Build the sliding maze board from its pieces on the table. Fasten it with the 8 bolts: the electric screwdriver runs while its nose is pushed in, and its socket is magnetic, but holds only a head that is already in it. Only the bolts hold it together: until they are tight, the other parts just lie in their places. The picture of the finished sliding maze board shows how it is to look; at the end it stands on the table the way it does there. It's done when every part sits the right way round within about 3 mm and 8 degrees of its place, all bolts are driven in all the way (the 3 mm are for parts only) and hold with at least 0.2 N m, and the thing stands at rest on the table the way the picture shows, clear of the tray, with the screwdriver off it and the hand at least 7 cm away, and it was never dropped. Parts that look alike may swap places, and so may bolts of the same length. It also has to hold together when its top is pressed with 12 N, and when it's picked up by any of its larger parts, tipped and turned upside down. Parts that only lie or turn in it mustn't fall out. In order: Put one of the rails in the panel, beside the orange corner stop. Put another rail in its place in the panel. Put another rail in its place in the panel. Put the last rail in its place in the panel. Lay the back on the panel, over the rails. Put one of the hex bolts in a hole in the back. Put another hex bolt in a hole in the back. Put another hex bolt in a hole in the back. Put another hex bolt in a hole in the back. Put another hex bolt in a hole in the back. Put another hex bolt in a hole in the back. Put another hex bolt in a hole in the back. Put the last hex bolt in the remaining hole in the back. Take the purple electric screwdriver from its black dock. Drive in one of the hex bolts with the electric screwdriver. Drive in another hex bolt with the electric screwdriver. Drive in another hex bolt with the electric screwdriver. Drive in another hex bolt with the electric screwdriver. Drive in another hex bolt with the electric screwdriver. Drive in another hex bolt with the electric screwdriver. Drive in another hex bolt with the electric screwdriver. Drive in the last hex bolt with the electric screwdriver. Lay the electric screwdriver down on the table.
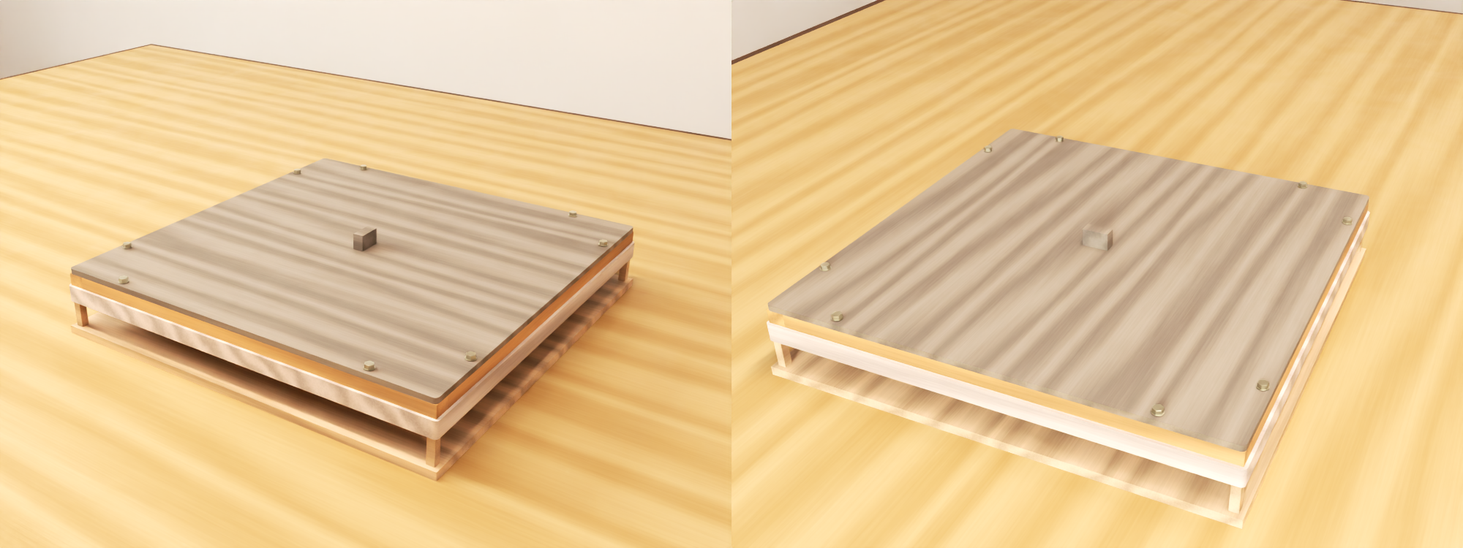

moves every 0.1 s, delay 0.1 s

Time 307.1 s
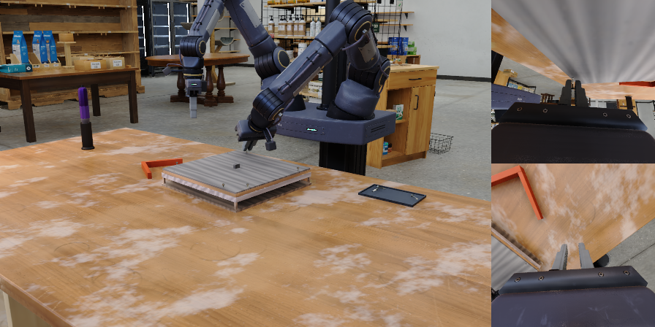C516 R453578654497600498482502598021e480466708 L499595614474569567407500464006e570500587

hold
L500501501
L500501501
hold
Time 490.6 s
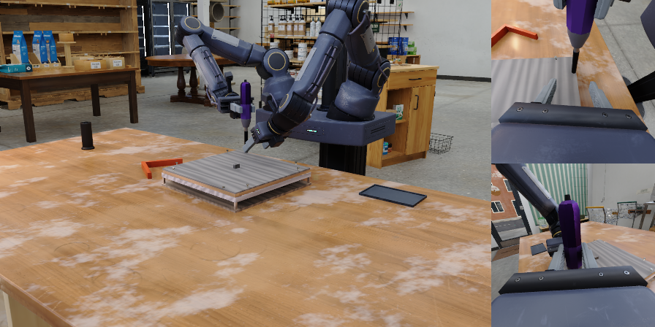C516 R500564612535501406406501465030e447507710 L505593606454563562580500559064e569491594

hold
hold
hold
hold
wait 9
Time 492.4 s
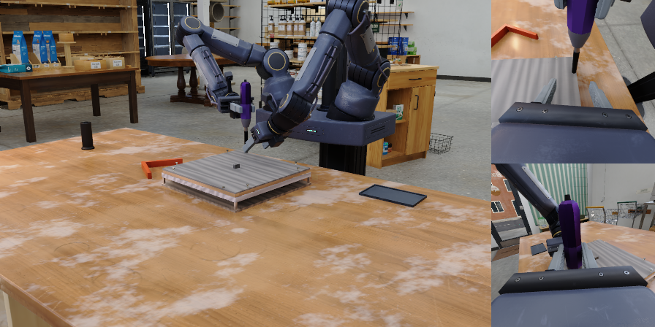C516 R500563612535501406406502465030e448504711 L505592605453563562580500560064e570490594

R483480484500506501500 L482492477500492502500
R473486472500510501500 L475496469500489502500
R466491464500514500500 L470497464501486503500
R465495463499517500500 L470497463502485504500
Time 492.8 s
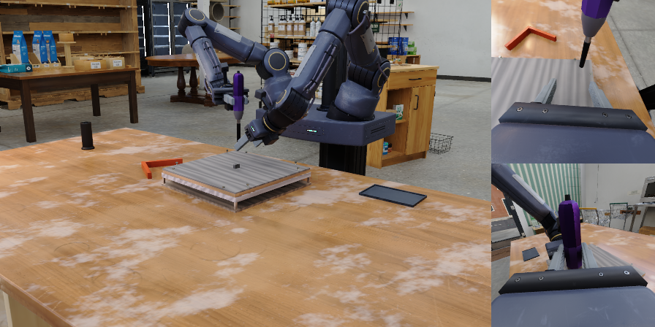C516 R491556603524503403403500476030e450500708 L495589594444562555570501571064e568493592

R464498464500518500500 L471497463502484504500
R463499464500519501500 L471498462503483505500
R463498466500519501500 L471499462503484506500
R463498467500519500500 L473499464503486506500
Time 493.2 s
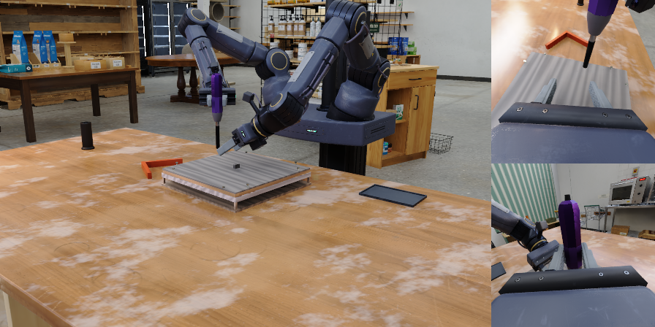C516 R474555586498503400400500502030e453500696 L482588577428556542552502586064e567501588

R463497466500519500500 L475499468503488506500
R465497467500517500500 L478499472503490505500
R468496469500515501500 L482499477503493504500
R472497473501513501500 L486499483502495503500
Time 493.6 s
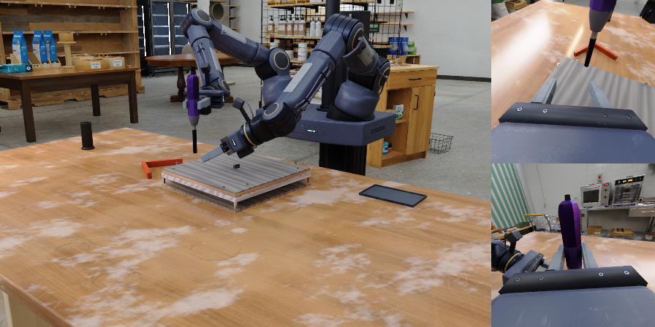C516 R458555571472503404404500528030e458502683 L471588563418548532537500593064e564511585

R477498477500510500500 L490499487501496502500
R482500483500507500500 L494499492
R487502489500504500500
R493502494500502500500
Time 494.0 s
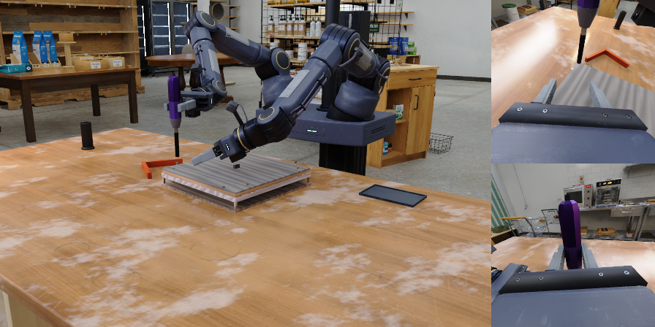C516 R449555562459504409409500541030e461505676 L467588558416545529533500594064e563514585

R498500499
hold
hold
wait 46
R500500501
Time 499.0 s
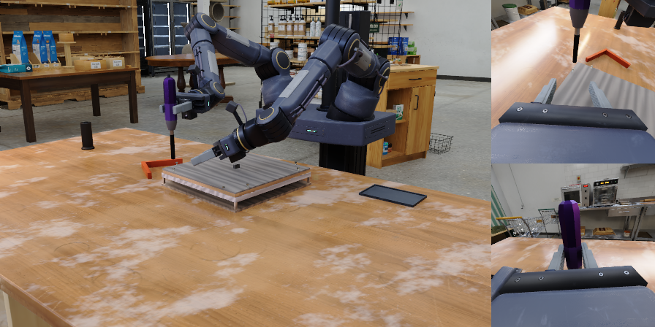C516 R448555561458504409409500542030e461505675 L467588558416545529533500594064e563514585

R500509500
R500516500e496517495
R501514500
R501507501
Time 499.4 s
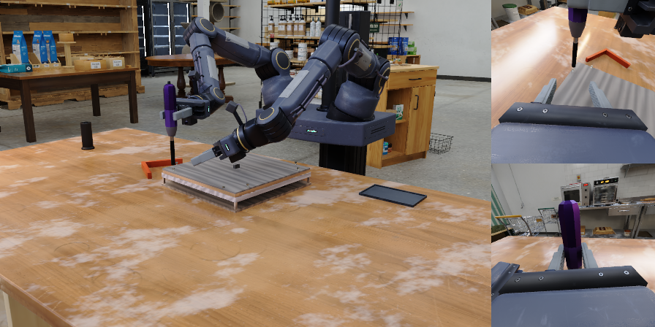C516 R448561560458504409409500542030e460510674 L467588558416546529533500594064e563514585

R501502501
R500501501
hold
hold
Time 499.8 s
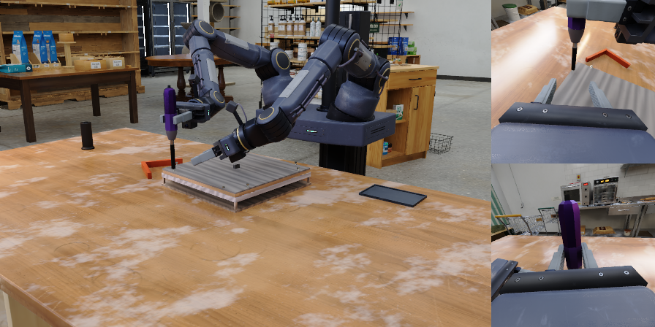C516 R448562560458504409409500542030e459511674 L467588558416545529533500594064e563514585

R501499501
hold
hold
R500498501500500501500
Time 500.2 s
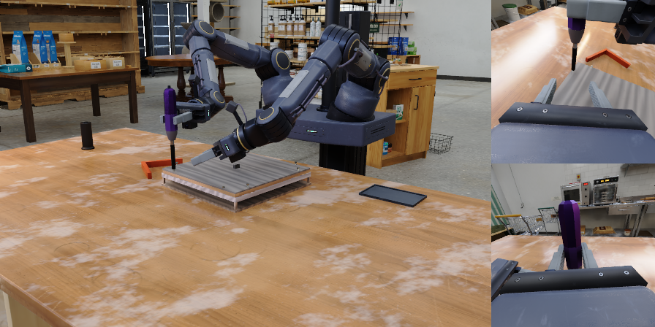C516 R448562560458504409409500542030e460511674 L467588558416545529533500594064e563514585

hold
hold
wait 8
R501500501
R501502501
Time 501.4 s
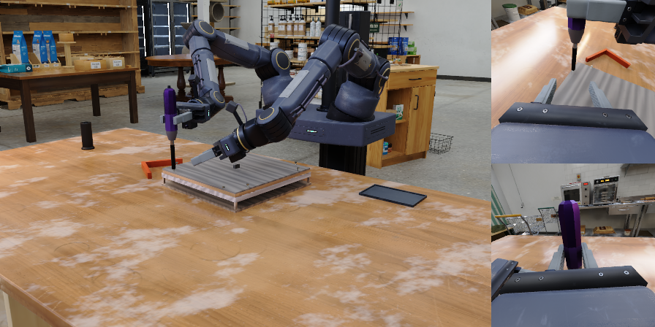C516 R448562560458504409409500542030e459511674 L467588558416545529533500594064e563514585

R500505501
R500506501
hold
hold
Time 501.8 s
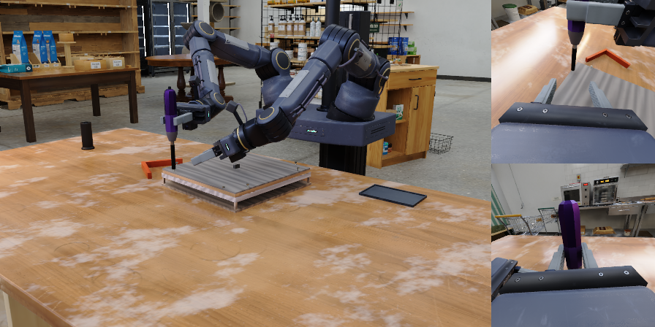C516 R448563560458503409409500542030e459512673 L468588558416545529533500594064e563515585

hold
hold
hold
R500504502
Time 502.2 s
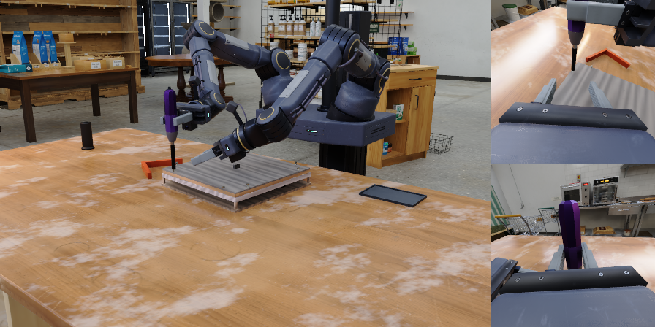C516 R448563560458503409409500542030e459512673 L468588558416545529533500594064e563515585

R500504501
hold
hold
hold
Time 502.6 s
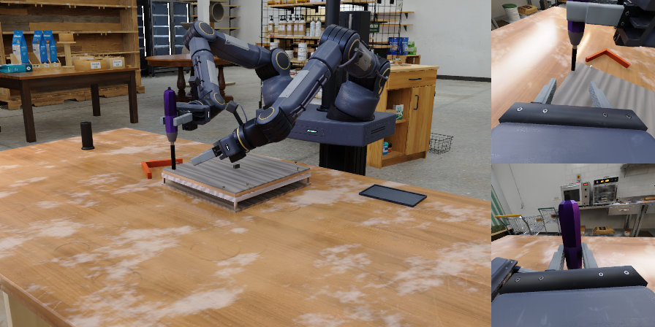C516 R448563560458504409409500542030e459512673 L468588558416545529533500594064e563515585

R500504501
hold
hold
hold
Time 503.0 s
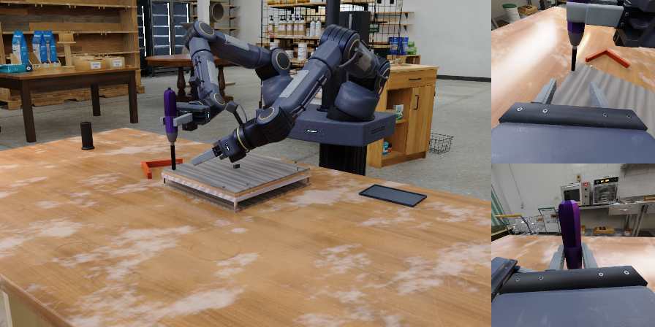C516 R448563560458504409409500542030e459512673 L468588558416545529533500594064e563515585

hold
hold
hold
R500504501
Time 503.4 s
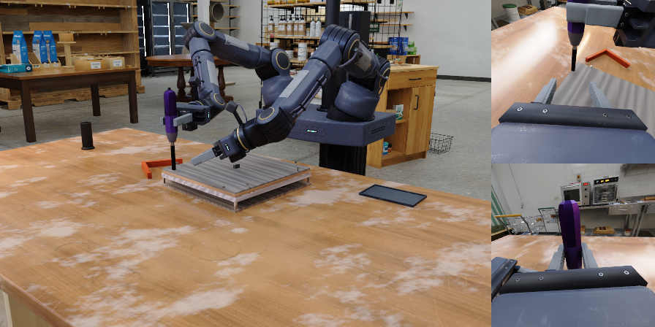C516 R448563560458504409409500542030e459512673 L468588558416545529533500594064e563515585

hold
hold
hold
hold
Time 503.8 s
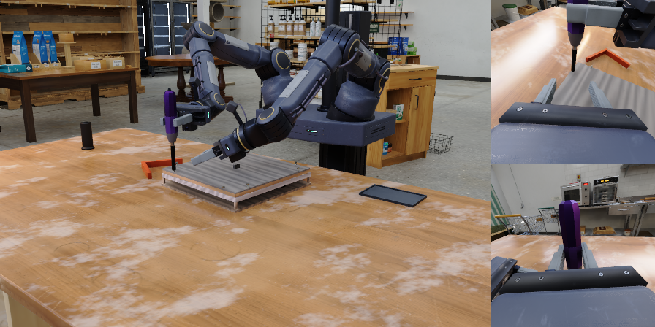C516 R448564560458503409409500542030e459512673 L468588558416545529533500594064e563515585

hold
hold
R500504501
hold
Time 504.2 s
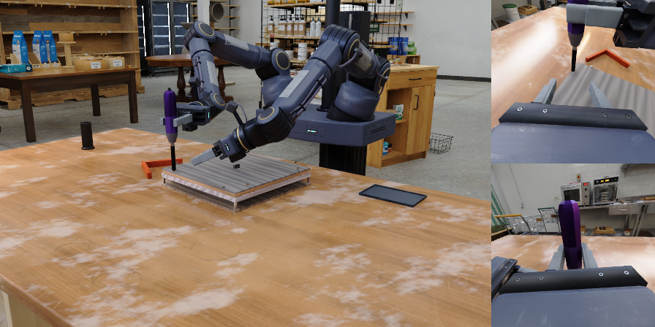C516 R448564560458503409409500542030e459512673 L468588558416545529533500594064e563515585

hold
hold
hold
hold
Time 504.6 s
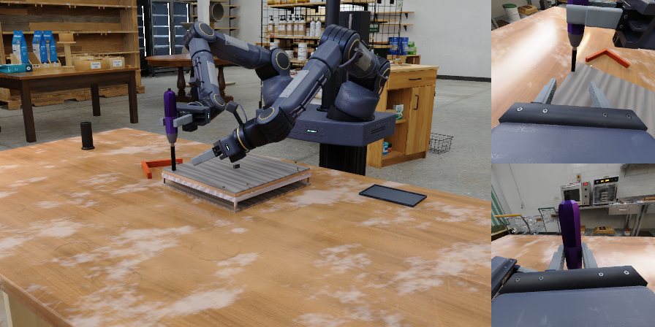C516 R448564560458503409409500542030e459512673 L468588558416545529533500594064e563515585

hold
R500504501
hold
hold
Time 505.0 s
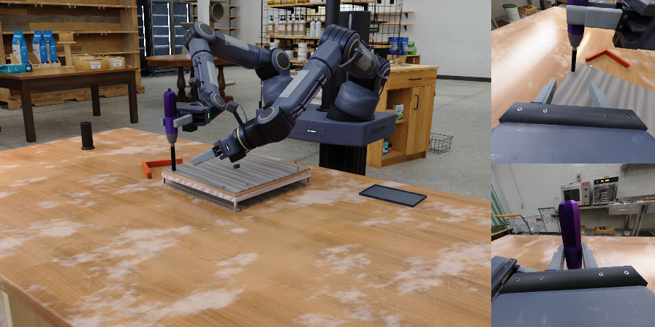C516 R448564560458503409409500542030e459513673 L468588558416545529533500594064e563515585

hold
hold
hold
hold
